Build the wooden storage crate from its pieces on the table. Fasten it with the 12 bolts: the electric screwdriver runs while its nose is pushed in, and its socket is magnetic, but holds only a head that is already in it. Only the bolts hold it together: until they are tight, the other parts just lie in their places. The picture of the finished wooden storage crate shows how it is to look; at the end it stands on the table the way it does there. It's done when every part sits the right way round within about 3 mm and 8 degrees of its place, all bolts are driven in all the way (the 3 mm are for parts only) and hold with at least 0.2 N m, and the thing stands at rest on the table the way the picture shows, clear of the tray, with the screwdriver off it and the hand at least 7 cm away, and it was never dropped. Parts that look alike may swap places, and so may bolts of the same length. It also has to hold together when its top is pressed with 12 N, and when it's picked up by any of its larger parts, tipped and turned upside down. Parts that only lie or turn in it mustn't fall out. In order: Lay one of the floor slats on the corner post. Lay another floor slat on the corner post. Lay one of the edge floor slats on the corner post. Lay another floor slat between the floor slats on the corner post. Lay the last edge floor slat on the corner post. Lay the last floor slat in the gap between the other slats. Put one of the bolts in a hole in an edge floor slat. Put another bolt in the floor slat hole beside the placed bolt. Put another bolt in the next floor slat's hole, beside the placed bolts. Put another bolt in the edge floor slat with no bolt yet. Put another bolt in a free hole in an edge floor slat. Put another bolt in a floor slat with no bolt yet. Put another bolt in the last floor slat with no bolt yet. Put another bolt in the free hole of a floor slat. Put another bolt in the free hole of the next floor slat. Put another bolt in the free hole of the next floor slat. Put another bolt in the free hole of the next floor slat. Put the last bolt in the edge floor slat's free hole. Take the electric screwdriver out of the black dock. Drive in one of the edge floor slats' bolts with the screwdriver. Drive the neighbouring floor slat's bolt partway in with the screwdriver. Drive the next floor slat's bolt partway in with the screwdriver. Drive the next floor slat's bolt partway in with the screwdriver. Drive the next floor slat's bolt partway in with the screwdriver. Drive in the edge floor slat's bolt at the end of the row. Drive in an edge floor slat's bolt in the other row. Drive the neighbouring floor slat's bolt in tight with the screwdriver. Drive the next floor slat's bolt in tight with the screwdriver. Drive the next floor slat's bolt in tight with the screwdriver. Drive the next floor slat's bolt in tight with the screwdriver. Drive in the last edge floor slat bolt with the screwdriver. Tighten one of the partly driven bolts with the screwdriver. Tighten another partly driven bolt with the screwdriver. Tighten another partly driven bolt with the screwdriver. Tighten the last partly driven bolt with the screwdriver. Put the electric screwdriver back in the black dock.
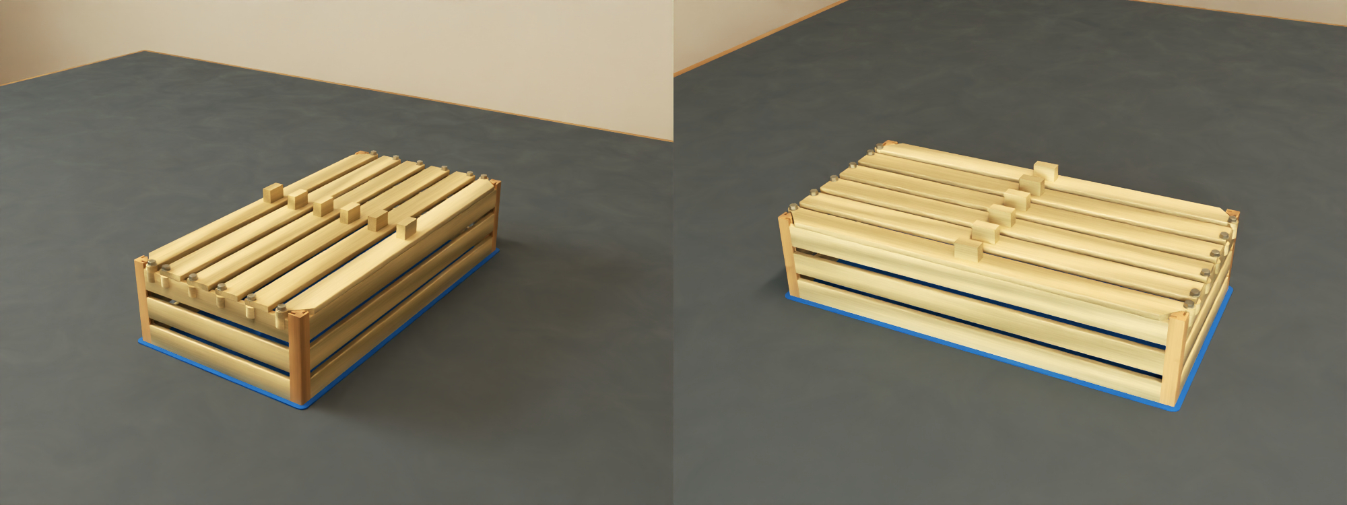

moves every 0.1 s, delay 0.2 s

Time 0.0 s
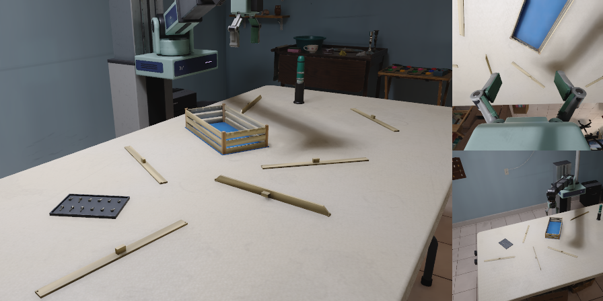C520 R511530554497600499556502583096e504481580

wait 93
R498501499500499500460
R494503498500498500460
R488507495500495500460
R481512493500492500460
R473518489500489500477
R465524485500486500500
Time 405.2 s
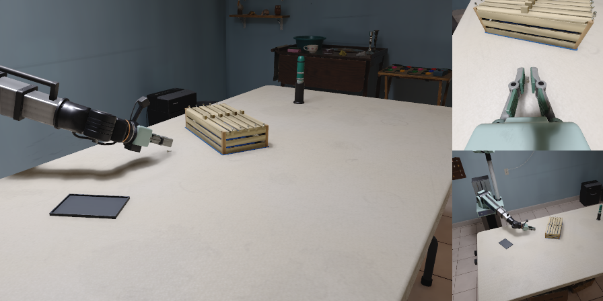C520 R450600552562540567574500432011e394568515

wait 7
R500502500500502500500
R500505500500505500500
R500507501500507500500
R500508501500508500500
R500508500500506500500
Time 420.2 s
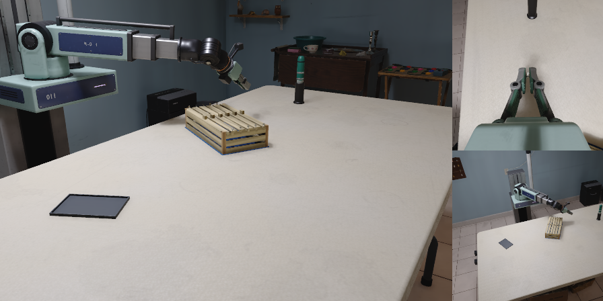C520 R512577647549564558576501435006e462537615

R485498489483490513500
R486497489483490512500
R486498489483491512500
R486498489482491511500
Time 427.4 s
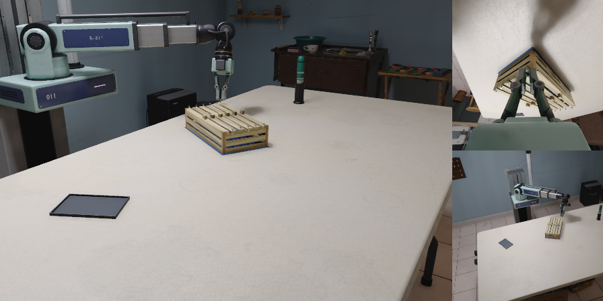C520 R491583633492597478598504479006e473530642

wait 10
R500503500
R500505499
R500506500
hold
hold
R500501500
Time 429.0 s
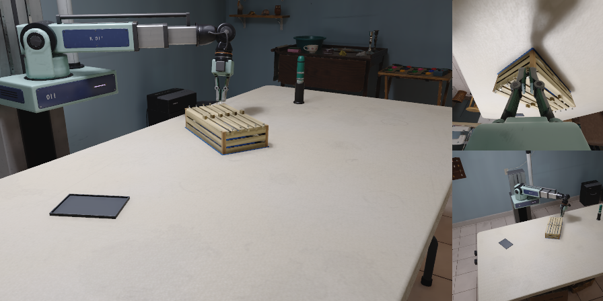C520 R491585633492597478598504479006e473531642

hold
hold
hold
hold
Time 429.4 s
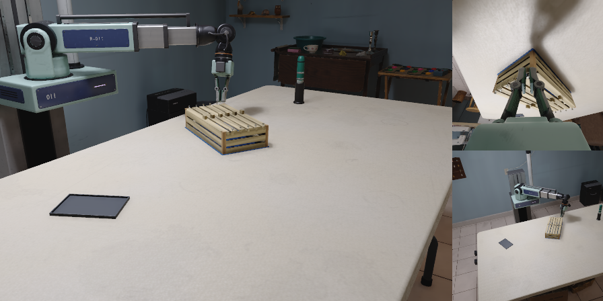C520 R491585633492597478598504479006e473532642

hold
hold
hold
hold
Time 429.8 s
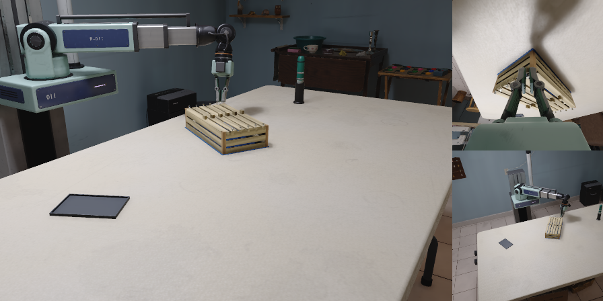C520 R491585633492597478598504479006e473532642

hold
hold
hold
hold
hold
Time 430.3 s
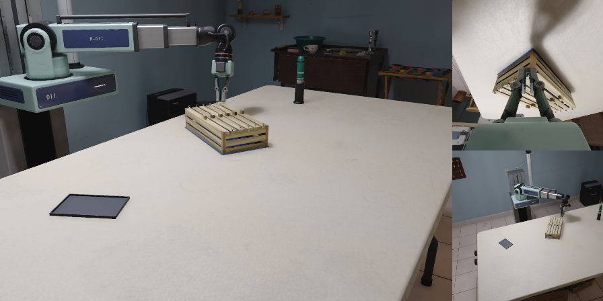C520 R491585633492597478598504479006e473532642

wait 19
R500500500500500500514
R500500500500500500505
hold
hold
hold
hold
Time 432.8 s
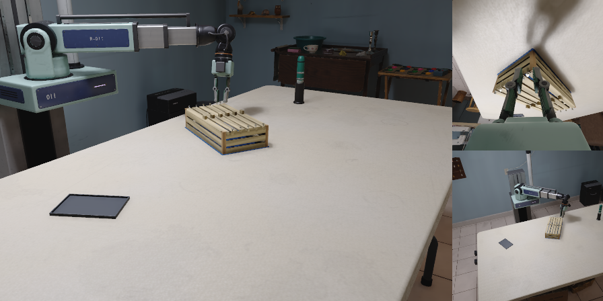C520 R491585633492597478598504479020e473532642

hold
hold
hold
R500497500
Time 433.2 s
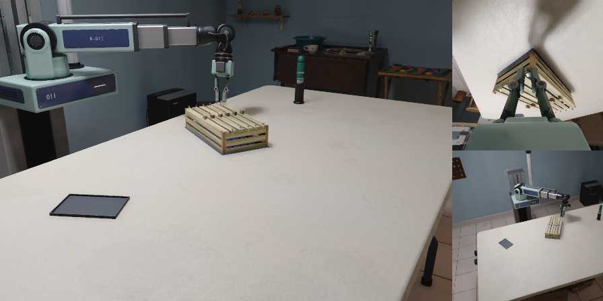C520 R491585633492597478598504479011e473532642

R500492501
R502484503
R506477505501499500540
R515472512502499499540
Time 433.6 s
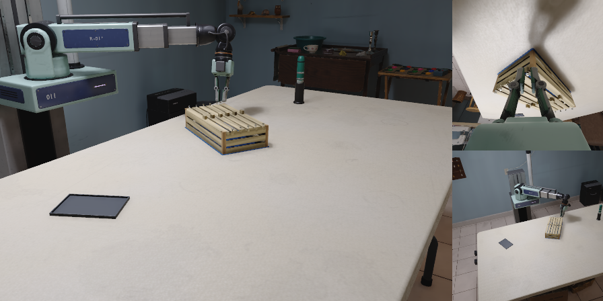C520 R491584633492597478598503479011e473530643

R524471519502499499540
R533473528503500499523
R540475535504500500500
R544477538504500499500
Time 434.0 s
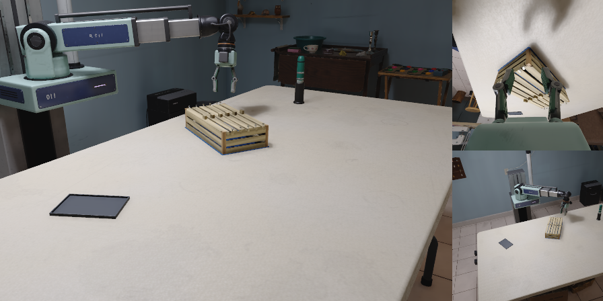C520 R496574637493598480598503480052e479521646

R546478539504499499500
R546480540504499499500
R547481539504499499500
R548481539504499499500
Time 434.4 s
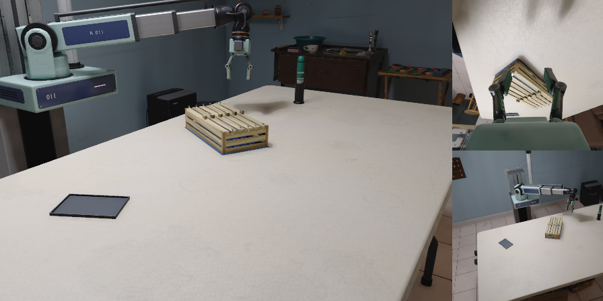C520 R511566650494599484598503481062e495514656

R547481539504499499500
R547480540504499499500
R546480541504499499500
R546481543504499499500
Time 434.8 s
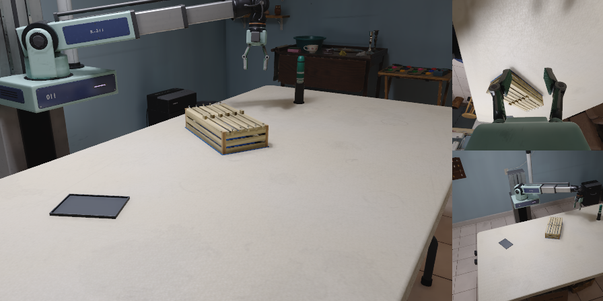C520 R527560663495599488598503482062e511508666

R547482542504500499500
R548483541505500499500
R549483542505500498500
R549485542504499498500
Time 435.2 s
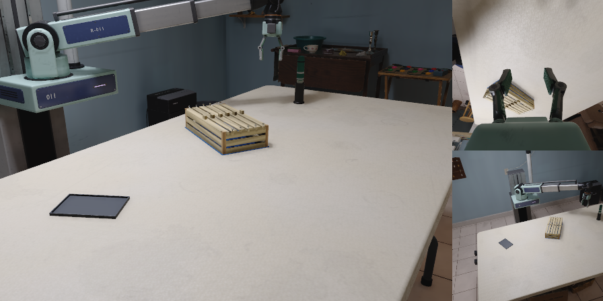C520 R544553677496600493598503483062e527501677

R549487542504499499500
R548492541504499499500
R548497540504499499500
R539509534504499499500
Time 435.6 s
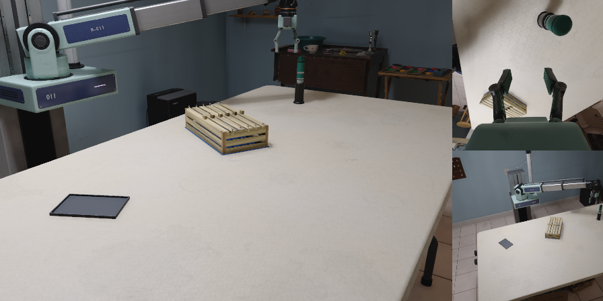C520 R560548691497600498599502484062e543497687

R527523523
R514534511502500499500
R506537504
R502533501
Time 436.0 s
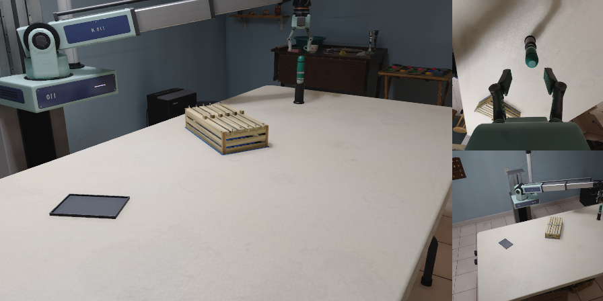C520 R573552702498600501599502484062e553502694

R501529500
R500522500
R500517499
R500511499
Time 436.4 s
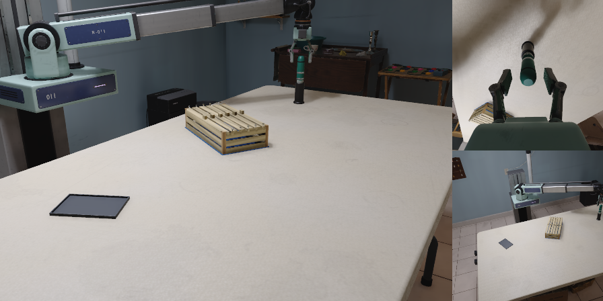C520 R574564702498600502599502484062e554511694

hold
hold
R500500500
hold
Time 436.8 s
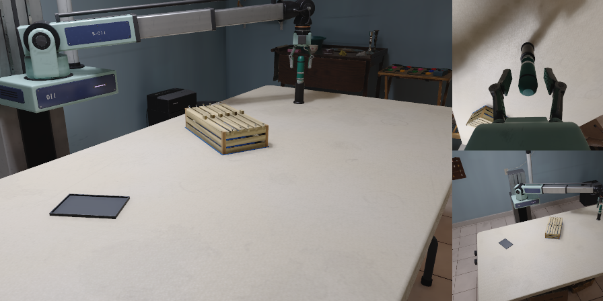C520 R574567702499600502599502484062e553514694

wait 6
R500501500500500500481
R500505501
R500510501
R500514501
R500515500
R500514500
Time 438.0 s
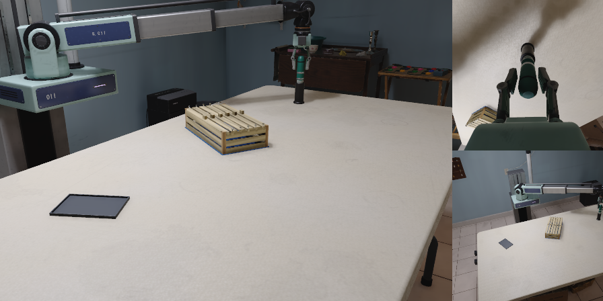C520 R574569702499600502599502484043e553516694

R500512500
R500510500
R500507500
R500504500
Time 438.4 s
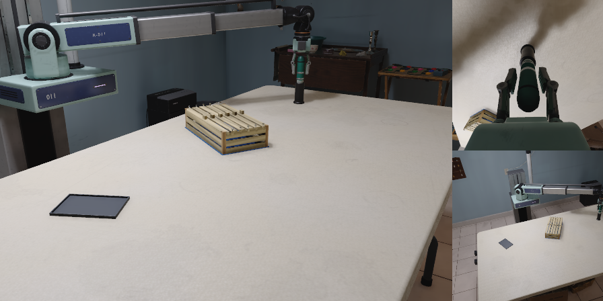C520 R574574702499600502599502484043e553520694

hold
R500500500500500500460
R500500500500500500460
R500500500500500500460
